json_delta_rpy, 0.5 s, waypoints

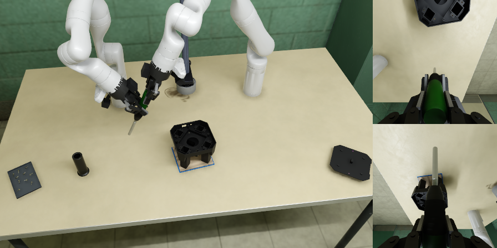R 419 -208 291, 0 57 -82, -100 0 0, 30. L 419 -182 346, 0 -42 -91, 100 0 0, 31. Camera 1292 -143 1121, -68 7 -73, 12 99 -1

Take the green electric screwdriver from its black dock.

{"right": {"position": {"x": 0.2, "y": 0.2, "z": 0.7}, "grip": 0.65}, "left": {"position": {"x": -0.6, "y": -0.1, "z": -0.1}, "rotation": {"roll": 0.1, "pitch": 0.1, "yaw": 0.0}, "grip": 0.24}}
